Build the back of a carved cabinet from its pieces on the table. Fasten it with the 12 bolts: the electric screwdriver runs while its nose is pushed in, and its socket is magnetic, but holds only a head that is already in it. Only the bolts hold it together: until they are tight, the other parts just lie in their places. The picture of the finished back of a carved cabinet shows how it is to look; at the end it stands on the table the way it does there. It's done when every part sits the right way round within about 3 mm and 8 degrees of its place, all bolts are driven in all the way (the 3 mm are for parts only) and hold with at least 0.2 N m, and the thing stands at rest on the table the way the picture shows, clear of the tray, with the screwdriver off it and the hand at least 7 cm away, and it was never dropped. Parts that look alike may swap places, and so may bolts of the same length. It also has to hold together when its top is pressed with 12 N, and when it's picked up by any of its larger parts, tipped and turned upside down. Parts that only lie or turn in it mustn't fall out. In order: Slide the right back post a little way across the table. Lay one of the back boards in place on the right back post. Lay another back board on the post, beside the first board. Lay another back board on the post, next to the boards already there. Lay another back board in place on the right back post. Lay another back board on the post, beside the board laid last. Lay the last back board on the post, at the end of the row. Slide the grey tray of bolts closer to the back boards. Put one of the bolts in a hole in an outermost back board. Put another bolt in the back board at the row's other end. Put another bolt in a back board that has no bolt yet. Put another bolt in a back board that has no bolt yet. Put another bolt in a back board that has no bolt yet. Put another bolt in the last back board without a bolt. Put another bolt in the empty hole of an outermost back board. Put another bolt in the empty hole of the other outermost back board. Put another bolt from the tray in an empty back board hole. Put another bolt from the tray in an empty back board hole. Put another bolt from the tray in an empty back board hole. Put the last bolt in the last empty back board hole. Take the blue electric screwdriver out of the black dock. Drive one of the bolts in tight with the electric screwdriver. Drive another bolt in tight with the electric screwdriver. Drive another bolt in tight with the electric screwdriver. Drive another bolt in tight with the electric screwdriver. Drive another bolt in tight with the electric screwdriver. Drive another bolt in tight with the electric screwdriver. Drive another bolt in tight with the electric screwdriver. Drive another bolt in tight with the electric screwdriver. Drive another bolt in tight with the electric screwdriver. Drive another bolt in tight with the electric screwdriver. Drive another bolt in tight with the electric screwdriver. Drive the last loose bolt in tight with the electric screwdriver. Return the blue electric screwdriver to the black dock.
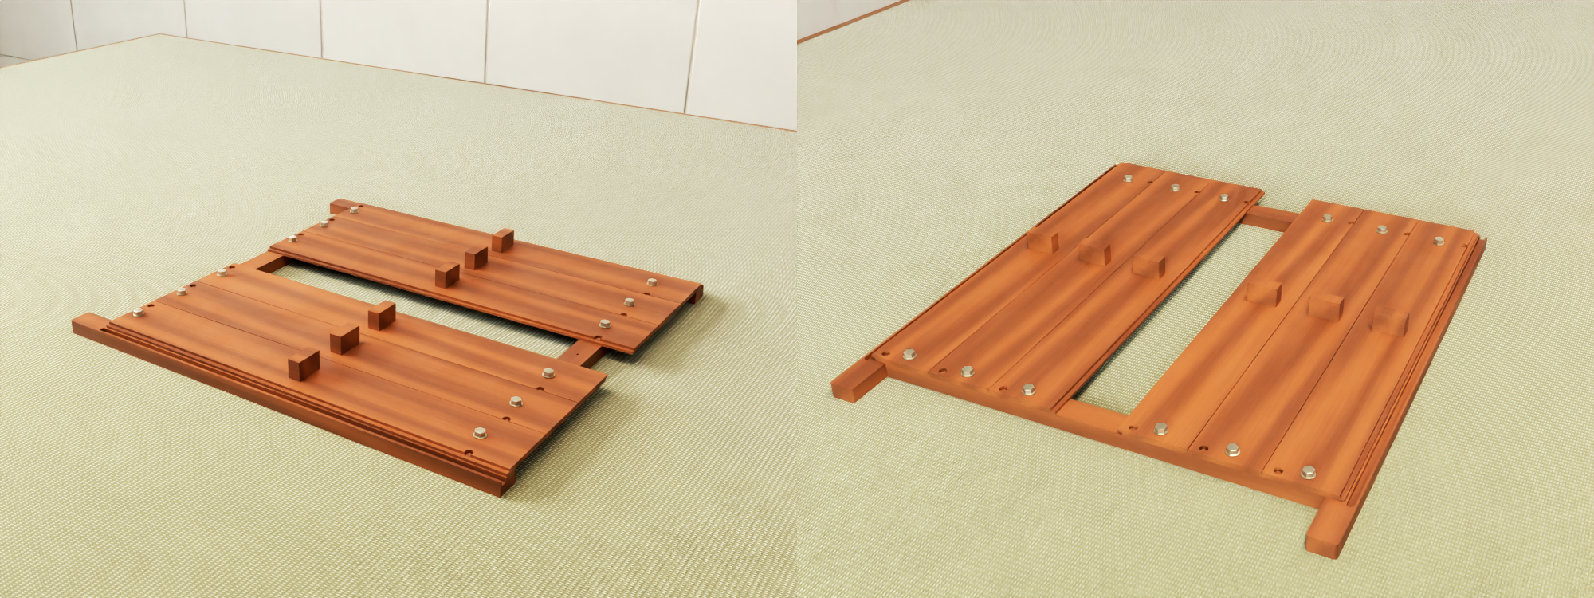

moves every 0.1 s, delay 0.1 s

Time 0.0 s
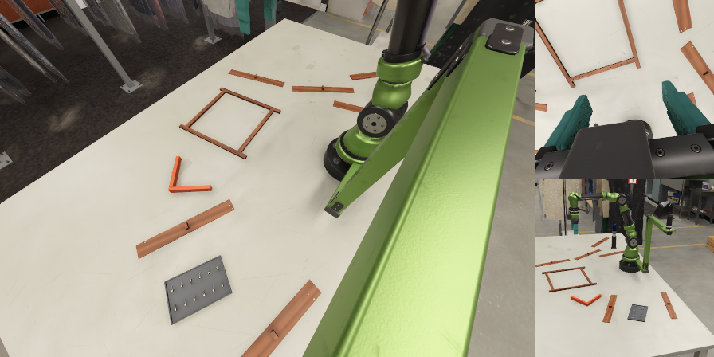C561 R495559403500600499560501580094e554504353

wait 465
R500500500500500500460
R500502499500501500460
R500505498500503500460
R500510495500507500460
R500515492500511500460
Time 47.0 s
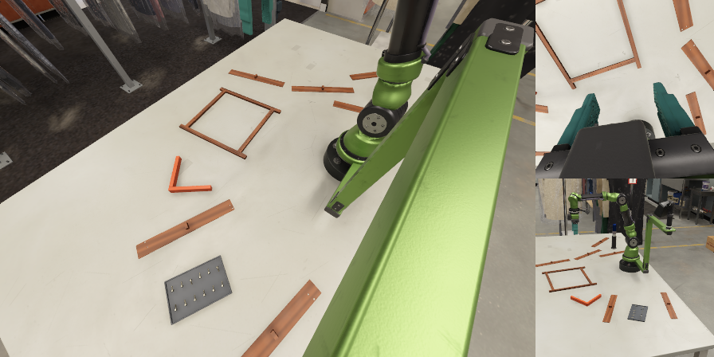C561 R495561402500600499562501578065e554504353

R499520491500514500470
R499524490500516500500
R498525489500517500500
R498525488500518500500
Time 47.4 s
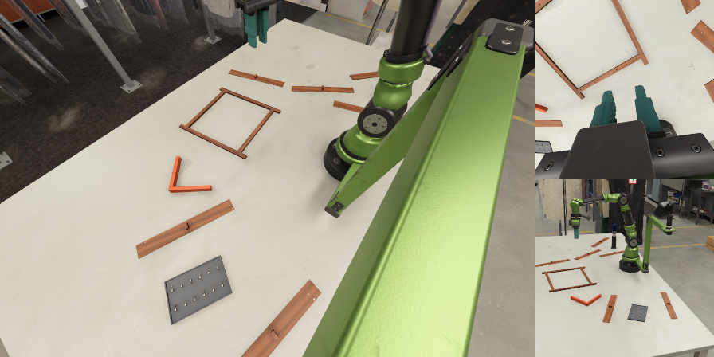C561 R495570398500600499577500563028e555504351

R499525489500518500500
R499525488500518500500
R499525488500518500500
R499526488500517501500
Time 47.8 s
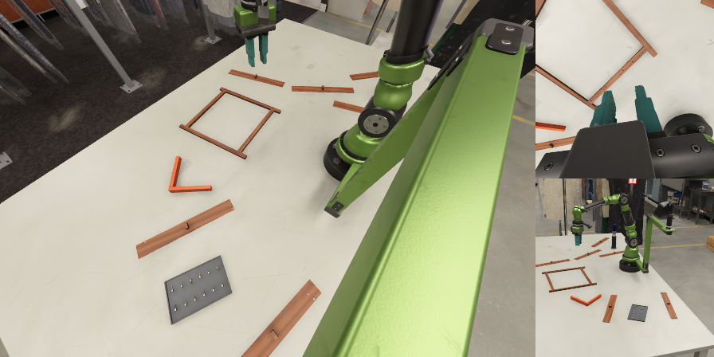C561 R494581393501600499591500540028e555504350

R499526489500517501500
R498526489500518500500
R498525488500518500500
R498525488500518500500
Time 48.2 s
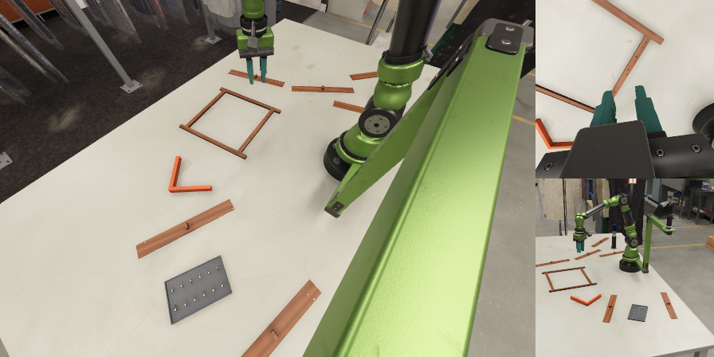C561 R493592388500600500599500515028e554504349

R498526489500518500500
R499526489500517500500
R499526489500517500500
R499526489500518500500
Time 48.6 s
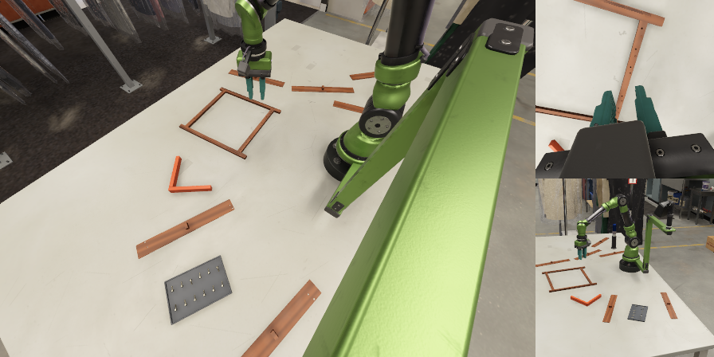C561 R493603383501600500599499490028e550505350

R499525489500518501500
R499525489500517500500
R499523490500516500500
R499521491500515500500
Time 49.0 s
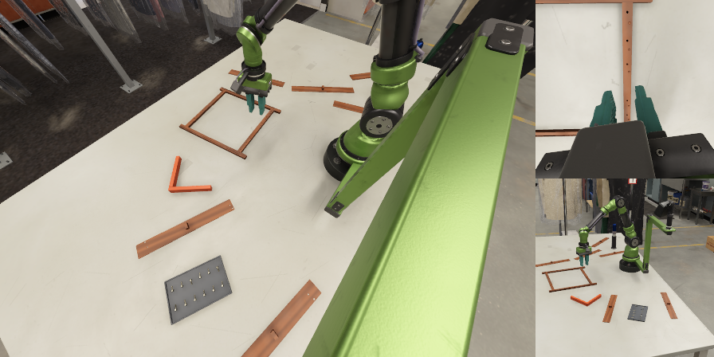C561 R492614379501600500593499464028e545507350

R499516493500511501500
R499510496500507500500
R500505498
R500502499500501500500
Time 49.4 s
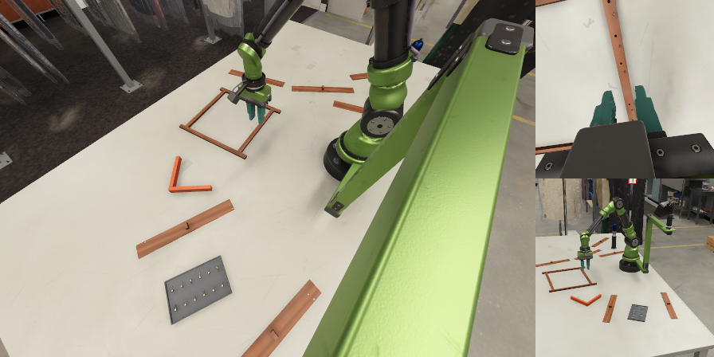C561 R492620376501600500587499451028e541508350

hold
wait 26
R500501500
R500505499
R500511498
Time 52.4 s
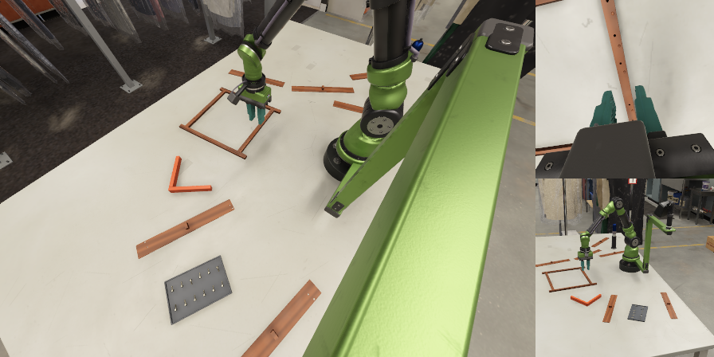C561 R492621376501600500587499451028e541508350

R499518498
R499521498
R499520498
R499515499
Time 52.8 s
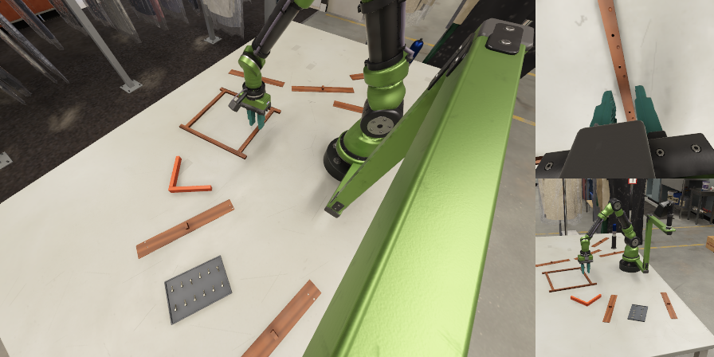C561 R492627375501600500587499451028e537511352

R500509500
R500504500
hold
hold
